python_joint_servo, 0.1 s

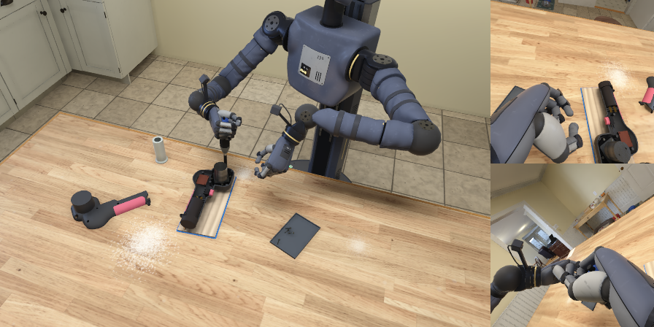R joints 41 21 -34 95 107 -51 30, 510 49 259, -50 86 -6, 86 50 7, 0, tips 35 65 102, 20 40 67, 5 37 69, -9 31 65, -21 29 64. L joints 91 56 -92 122 54 -66 135, 556 147 186, 27 -65 -71, -72 -63 29, 4, tips 18 -33 106, 18 -61 108, 6 -43 74, -10 -40 66, -21 -39 60. Torso joints 608. Base. Camera 1151 725 1016, -49 -52 -70, -73 69 0
right.servo_j([0.710, 0.372, -0.588, 1.658, 1.871, -0.896, 0.523])
right.gripper.move(0.000)
right.move_thumb(0.035, 0.065, 0.102)
right.move_index(0.020, 0.040, 0.067)
right.move_middle(0.005, 0.037, 0.069)
right.move_ring(-0.009, 0.031, 0.065)
right.move_little(-0.021, 0.029, 0.064)
left.servo_j([1.588, 0.981, -1.600, 2.125, 0.945, -1.151, 2.354])
left.gripper.move(0.004)
left.move_thumb(0.018, -0.033, 0.106)
left.move_index(0.018, -0.061, 0.108)
left.move_middle(0.006, -0.043, 0.074)
left.move_ring(-0.010, -0.040, 0.066)
left.move_little(-0.021, -0.039, 0.060)
torso.move(0.608)
base.move(0.000, 0.000, 0.000)

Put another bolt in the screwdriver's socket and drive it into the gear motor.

right.servo_j([0.713, 0.370, -0.594, 1.653, 1.864, -0.896, 0.523])
right.move_thumb(0.033, 0.068, 0.100)
right.move_index(0.020, 0.046, 0.054)
right.move_middle(0.005, 0.044, 0.053)
right.move_ring(-0.010, 0.042, 0.055)
right.move_little(-0.022, 0.040, 0.049)
left.servo_j([1.589, 0.982, -1.600, 2.126, 0.944, -1.151, 2.355])
left.move_middle(0.006, -0.044, 0.074)
